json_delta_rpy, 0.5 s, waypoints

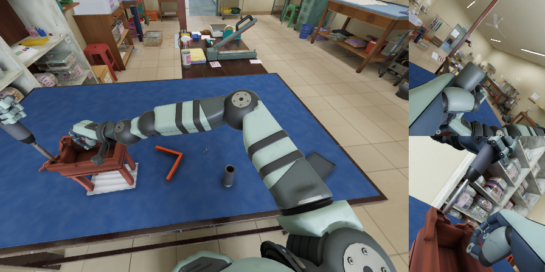R 568 203 967, 22 59 -78, 63 52 57, 0, tips 14 34 90, 16 42 91, 5 37 56, -8 35 50. L 518 217 1148, -23 -97 6, -97 23 -2, 0, tips 29 -53 86, 16 -30 58, 5 -30 58, -8 -27 53. Base. Head -23 48. Camera 128 -28 1359, 62 -26 -74, -38 -92 0

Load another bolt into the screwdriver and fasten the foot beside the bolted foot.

{"right": {"position": {"x": 0.1, "y": -0.1, "z": 0.2}, "rotation": {"roll": 0.2, "pitch": 0.7, "yaw": 0.3}, "thumb": {"thumb_x": 0.0, "thumb_y": 1.8, "thumb_z": -0.7}, "index": {"index_x": 0.9, "index_y": -2.4, "index_z": -1.6}, "middle": {"middle_x": 0.0, "middle_y": 0.0, "middle_z": 0.1}, "ring": {"ring_x": 0.0, "ring_y": 0.6, "ring_z": -0.4}}, "left": {"position": {"x": -0.4, "y": -0.5, "z": -8.5}, "rotation": {"roll": -0.1, "pitch": -0.9, "yaw": 0.1}, "thumb": {"thumb_x": -0.8, "thumb_y": -1.7, "thumb_z": -1.0}, "index": {"index_x": 1.1, "index_y": -7.1, "index_z": -11.9}, "middle": {"middle_x": 0.4, "middle_y": -9.0, "middle_z": -10.0}, "ring": {"ring_x": -0.7, "ring_y": -10.0, "ring_z": -8.9}}, "base": {"forward": -0.2, "left": 0.1, "turn_left": 0.0}, "head": {"pan": 0.1, "tilt": 0.0}}
